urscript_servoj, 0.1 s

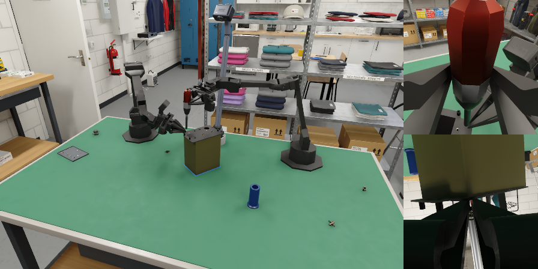R joints 36 1 124 91 56 63, 289 -94 957, -11 95 -30, -99 -10 5, 1. L joints 83 17 74 -72 54 -98, 280 -74 1094, 83 -49 -26, -51 -86 2, 33. Camera 1341 318 1507, -85 -26 -45, -29 96 0
servoj([0.6306, 0.0119, 2.1602, 1.5967, 0.9782, 1.0988]) # right
rq_move(249) # right
servoj([1.4549, 0.3019, 1.2971, -1.2587, 0.9346, -1.7144]) # left
rq_move(129) # left

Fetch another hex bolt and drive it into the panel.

servoj([0.6306, 0.0119, 2.1602, 1.5967, 0.9783, 1.0969]) # right
rq_move(255) # right
servoj([1.4547, 0.2993, 1.3131, -1.2717, 0.9274, -1.6947]) # left
rq_move(147) # left
